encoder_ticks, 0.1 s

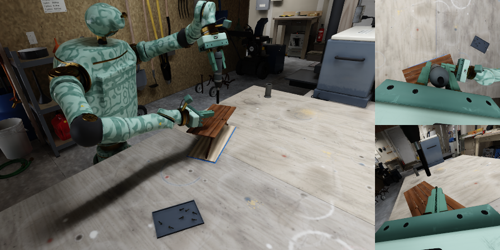R joints 88 43 -100 110 -18 -25 -67, 588 -29 187, 65 73 -18, 74 -67 -6, 2. L joints 114 12 -71 69 122 -111 55, 615 10 374, 31 -26 -91, -64 -77 0, 31. Torso joints 252. Base. Camera 782 -847 601, -30 82 -48, 95 31 -6
3047,2535,908,3300,1841,1762,1281,2,3344,2180,1237,2834,3437,784,2674,31,252,0,0,2048

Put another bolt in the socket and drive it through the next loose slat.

3037,2485,925,3246,1797,1792,1269,0,3345,2181,1237,2834,3438,783,2674,0,252,0,0,2048
